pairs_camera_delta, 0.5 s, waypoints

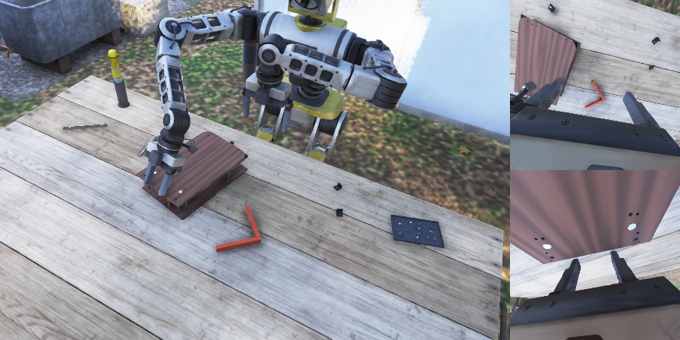R -296 47 1117, -37 87 31, 77 48 -43, 56. L 29 -141 1057, -6 71 70, 88 36 -30, 110. Base. Camera 921, 6 -71 -70

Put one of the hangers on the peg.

R: position x=+20 y=-41 z=-8 rotation rx=+0.3 ry=+0.0 rz=-0.1 | L: position x=+0 y=-1 z=+0 | base forward=+0 left=+0 turn_left=+0.0
